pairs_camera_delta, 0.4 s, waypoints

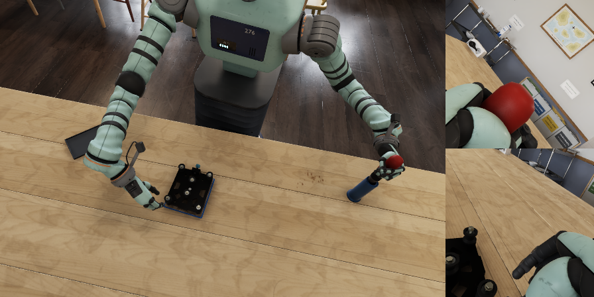R -187 146 746, 32 33 89, 44 78 -45, 15, tips 13 20 105, 13 58 105, 6 37 62. L 427 67 694, -82 38 -43, -54 -77 34, 0, tips 13 -48 96, 16 -30 99, 4 -31 98. Base. Camera 1554, 7 -54 -84

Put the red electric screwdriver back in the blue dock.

R: position x=-1 y=-1 z=+0 rotation rx=+0.0 ry=+0.1 rz=-0.1 grip=-1 thumb thumb_x=+0 thumb_y=+0 thumb_z=-1 index index_x=+0 index_y=+0 index_z=+0 middle middle_x=+0 middle_y=+0 middle_z=+0 | L: position x=-1 y=+1 z=+1 rotation rx=+0.4 ry=+0.3 rz=-0.1 thumb thumb_x=+8 thumb_y=-15 thumb_z=-9 index index_x=-2 index_y=+16 index_z=-12 middle middle_x=+0 middle_y=+0 middle_z=-1 | base forward=+0 left=+0 turn_left=+0.0
